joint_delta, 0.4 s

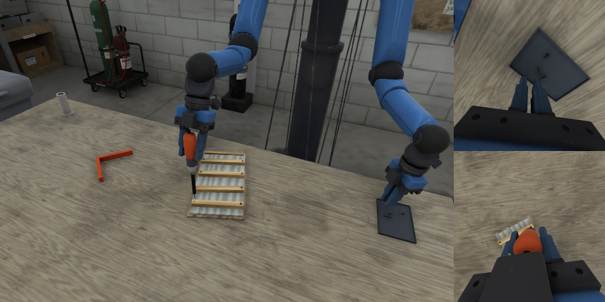R joints -4 32 71 -1 -82 0, 704 -176 206, 36 0 -93, 6 -100 2, 39. L joints 23 12 77 7 -93 -79, 472 352 54, -2 -13 -99, 83 55 -9, 13. Torso joints 762. Base. Camera 1239 183 665, -74 -35 -58, -43 90 1

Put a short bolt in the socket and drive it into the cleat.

R500500501500500501463 L506489510437535276500 B500500500
